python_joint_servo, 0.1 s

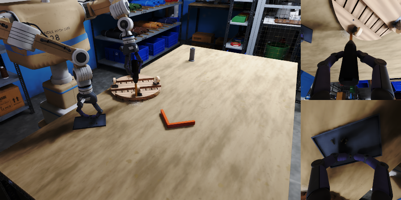R joints 96 12 -124 77 -58 11 -46, 446 -192 7, 1 0 -100, -92 -39 0, 13, tips 0 -15 130, 0 15 131. L joints 108 -1 -108 61 -69 12 52, 533 70 172, 26 -10 -96, 23 97 -4, 26, tips 0 20 144, 0 -22 146. Torso joints 452. Base. Camera 1130 -748 606, -45 73 -51, 85 52 0
right.servo_j([1.681, 0.217, -2.166, 1.344, -1.018, 0.184, -0.806])
right.gripper.move(0.013)
right.move_thumb(0.000, -0.015, 0.130)
right.move_index(0.000, 0.015, 0.131)
left.servo_j([1.887, -0.021, -1.883, 1.061, -1.207, 0.201, 0.905])
left.gripper.move(0.026)
left.move_thumb(0.000, 0.020, 0.144)
left.move_index(0.000, -0.022, 0.146)
torso.move(0.452)
base.move(0.000, 0.000, 0.000)

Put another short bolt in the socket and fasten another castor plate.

right.servo_j([1.695, 0.203, -2.151, 1.344, -1.058, 0.184, -0.743])
right.gripper.move(0.008)
right.move_thumb(0.000, -0.012, 0.129)
right.move_index(0.000, 0.011, 0.129)
left.servo_j([1.880, -0.022, -1.887, 1.058, -1.204, 0.200, 0.905])
left.gripper.move(0.011)
left.move_thumb(0.000, -0.011, 0.128)
left.move_index(0.000, 0.023, 0.118)
